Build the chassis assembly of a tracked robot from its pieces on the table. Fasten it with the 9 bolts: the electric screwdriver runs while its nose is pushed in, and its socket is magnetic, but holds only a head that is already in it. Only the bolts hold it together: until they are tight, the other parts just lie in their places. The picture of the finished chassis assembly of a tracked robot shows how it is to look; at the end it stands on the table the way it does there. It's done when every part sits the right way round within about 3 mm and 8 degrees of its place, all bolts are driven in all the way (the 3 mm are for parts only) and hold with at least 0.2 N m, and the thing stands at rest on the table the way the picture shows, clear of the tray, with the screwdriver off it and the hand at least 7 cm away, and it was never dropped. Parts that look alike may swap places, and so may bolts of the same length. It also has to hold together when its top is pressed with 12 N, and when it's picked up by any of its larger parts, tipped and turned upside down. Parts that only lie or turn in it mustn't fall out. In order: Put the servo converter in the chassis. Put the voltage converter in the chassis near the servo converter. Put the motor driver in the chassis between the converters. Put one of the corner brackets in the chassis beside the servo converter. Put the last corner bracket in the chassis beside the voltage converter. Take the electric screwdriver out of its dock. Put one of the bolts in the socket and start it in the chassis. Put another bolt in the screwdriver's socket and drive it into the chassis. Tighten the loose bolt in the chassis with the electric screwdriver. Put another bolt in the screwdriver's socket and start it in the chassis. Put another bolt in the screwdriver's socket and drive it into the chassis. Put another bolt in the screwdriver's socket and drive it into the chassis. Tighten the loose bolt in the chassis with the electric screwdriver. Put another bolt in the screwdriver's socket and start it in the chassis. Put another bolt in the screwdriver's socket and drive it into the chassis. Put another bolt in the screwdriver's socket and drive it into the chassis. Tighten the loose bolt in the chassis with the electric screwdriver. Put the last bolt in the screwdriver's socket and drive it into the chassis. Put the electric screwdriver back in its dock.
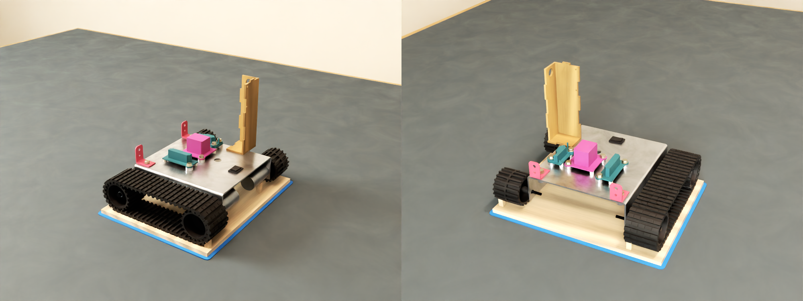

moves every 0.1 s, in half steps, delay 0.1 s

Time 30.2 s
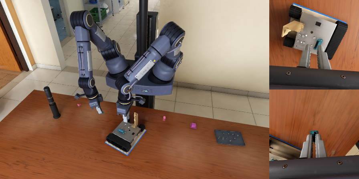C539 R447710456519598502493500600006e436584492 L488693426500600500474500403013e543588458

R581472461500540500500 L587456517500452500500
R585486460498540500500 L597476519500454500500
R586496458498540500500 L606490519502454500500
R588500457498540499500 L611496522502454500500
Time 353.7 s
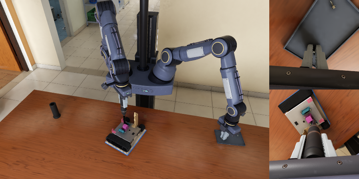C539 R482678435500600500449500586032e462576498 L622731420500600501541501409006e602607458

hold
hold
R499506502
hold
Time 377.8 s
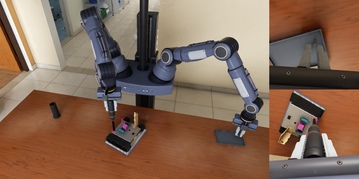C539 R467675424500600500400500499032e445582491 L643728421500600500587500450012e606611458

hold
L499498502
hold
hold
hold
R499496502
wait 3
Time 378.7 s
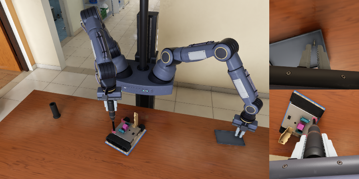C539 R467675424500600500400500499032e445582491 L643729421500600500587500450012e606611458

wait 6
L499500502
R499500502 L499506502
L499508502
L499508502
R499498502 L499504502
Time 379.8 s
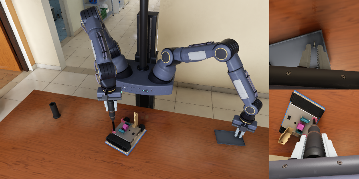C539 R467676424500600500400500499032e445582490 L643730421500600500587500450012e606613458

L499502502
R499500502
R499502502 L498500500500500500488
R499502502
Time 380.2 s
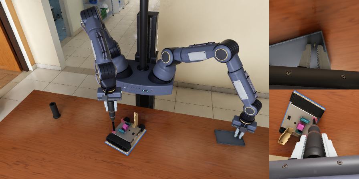C539 R467676424500600500400500499032e445582490 L643731421500600500587500450012e607613457

R499500502 L499498502
hold
hold
hold
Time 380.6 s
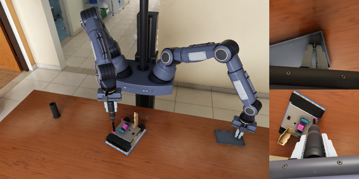C539 R467677424500600500400500499032e445582490 L643731421500600500587500450006e607613457

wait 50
R500498502
R500500502
hold
R499500504
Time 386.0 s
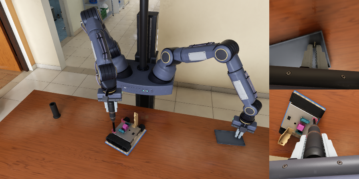C539 R468677424500600500400500499032e445582490 L643731421500600500587500450006e607613457

hold
hold
R499498502
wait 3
R498498500
hold
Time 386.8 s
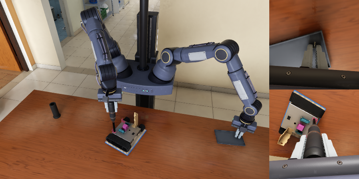C539 R468678424500600500400500499032e445583490 L643731421500600500587500450006e607613457

R499498502
R499498504
hold
hold
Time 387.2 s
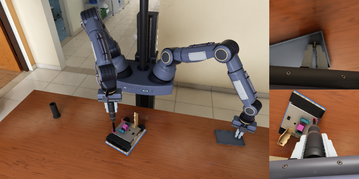C539 R468678424500600500400500499032e445582490 L643731421500600500587500450006e607613457

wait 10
R499500502
R499502502
R499504502
R499508502
R499510502
hold
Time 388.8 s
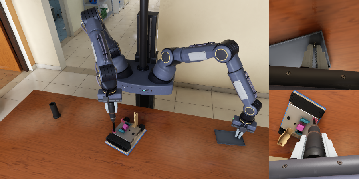C539 R468679424500600500400500499032e445583489 L643731421500600500587500450006e607613457

hold
R499506502
hold
hold
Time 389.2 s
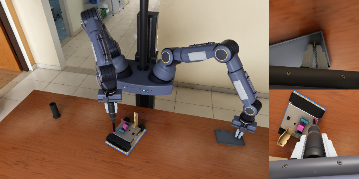C539 R468679424500600500400500499032e445583489 L643731421500600500587500450006e607613457

hold
hold
hold
R499506502
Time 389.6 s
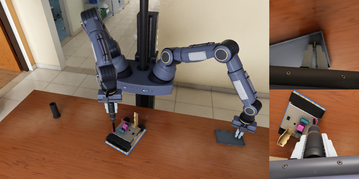C539 R468679424500600500400500499032e445583489 L643731421500600500587500450006e607613457

hold
hold
hold
R499506502
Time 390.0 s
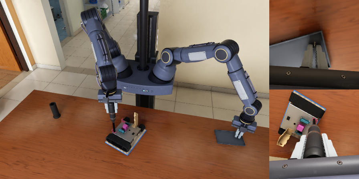C539 R468679424500600500400500499032e445583489 L643731421500600500587500450006e607613457

hold
hold
hold
R499506502
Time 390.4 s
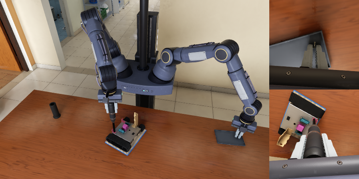C539 R468679424500600501400500499032e445583489 L643731421500600500587500450006e607613457

hold
hold
hold
R499506504
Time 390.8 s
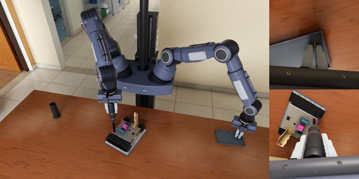C539 R468679424500600501400500499032e445583489 L643731421500600500587500450006e607613457

hold
R499504502
R499500502
R499498502
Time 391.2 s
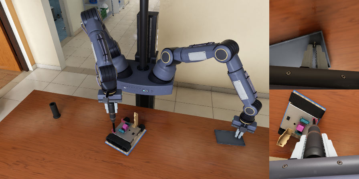C539 R468679424500600500400500499032e445583489 L643731421500600500587500450006e607613457

hold
hold
hold
hold
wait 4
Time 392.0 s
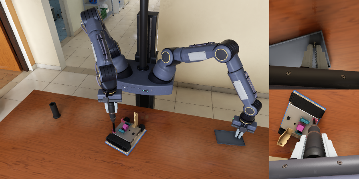C539 R468679424500600500400500499032e445583489 L643731421500600500587500450006e607613457

hold
L499494502
R499504502 L499488502
R499506502 L498482500
R499508502 L496482499
R499508502 L491486498
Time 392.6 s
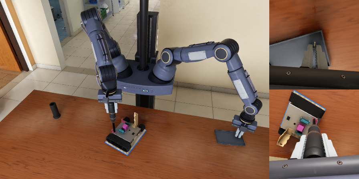C539 R468679424500600500400500499032e445583489 L643729421500600500587500450006e606611458

L489494499
L489502497
R499506502 L489508497
L491512498
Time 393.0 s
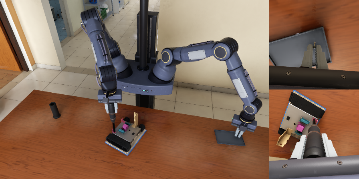C539 R468679424500600500400500499032e445583489 L641729420500600500587500450006e605611457

L496514501
R499506504
L500502502
hold
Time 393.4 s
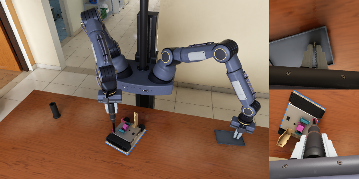C539 R468679424500600500400500499032e445583489 L640731420500600500587500450006e605613456

hold
L498498500
R499506502
hold
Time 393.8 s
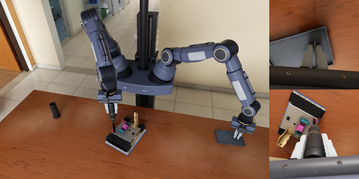C539 R468679424500600500400500499032e445583489 L640731420500600500587500450006e605613456

hold
hold
hold
hold
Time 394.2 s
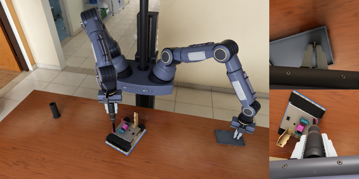C539 R468680424500600500400500499032e445583489 L640731420500600500587500450006e605613456

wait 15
R499502502 L499498502500500500515
R499496502 L499498502500500500506
R499486504
R499472504
R500458502
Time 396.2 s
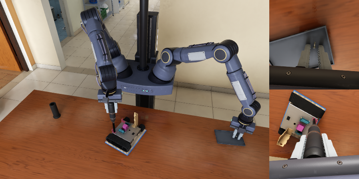C539 R467677424500600500400500499032e445582490 L640731420500600501587500450014e605613456

R500456502
R505466503
R516478504
R532488506
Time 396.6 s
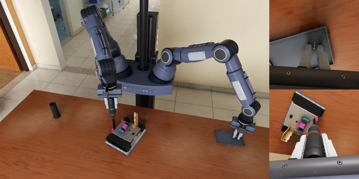C539 R469670424500600500400500499032e446581492 L640731420500600500587500450012e605613456

R549492508
R556494509
R552494510 L499494502
R541502508 L499490502
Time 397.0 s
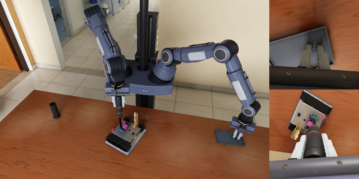C539 R480670425500600500400500499032e450581491 L640731420500600500587500450012e605613457

R526514506 L500484502
R511524503 L500482500
R503524503 L498482500
R499518502 L499486502
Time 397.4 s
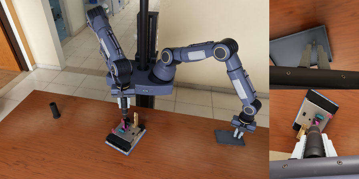C539 R484674426500600500400500499032e453582489 L640728420500600500587500450012e605611457

L499488502
hold
L499496502
hold
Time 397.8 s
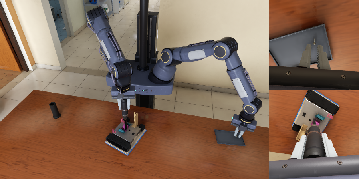C539 R483675425500600500400500499032e453582489 L640727420500600500587500450012e604610458

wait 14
R499498502 L499496502
R499500502 L499490502
R499502502 L500484502
L501482506
R499500504 L504486509
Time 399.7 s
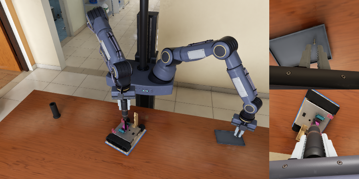C539 R484676425500600500400500499032e453582489 L640725420500600500587500450012e604608459

L506494517
R499498504 L507504519
R499498504 L507512519
L506518515500500500503
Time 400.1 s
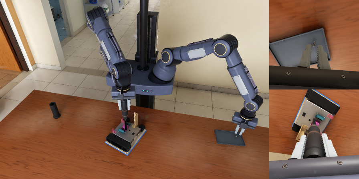C539 R484676426500600500400500499032e453582489 L642725423500600500587500450012e605608460

L502516510
R498498500 L499514504
L499506502498500500495
hold
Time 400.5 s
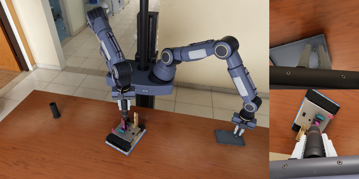C539 R484677426500600500400500499032e453582489 L643729424500600501587500450015e607610459

hold
R499498504 L498498500500500500504
hold
L499498502
